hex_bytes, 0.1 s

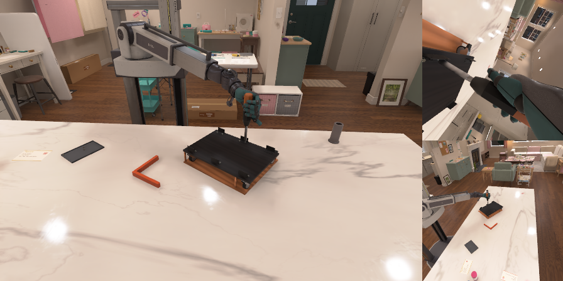R 131 371 767, -26 31 -92, 97 7 -25, 0, tips 65 96 79, 21 41 86, 5 33 78, -11 31 73, -28 39 72. Base. Camera 573, 0 52 86, 100 1 0

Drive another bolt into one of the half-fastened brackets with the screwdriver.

7FD7FD7FC800800800FFF800800800800800800800800800800800800800800800800800800
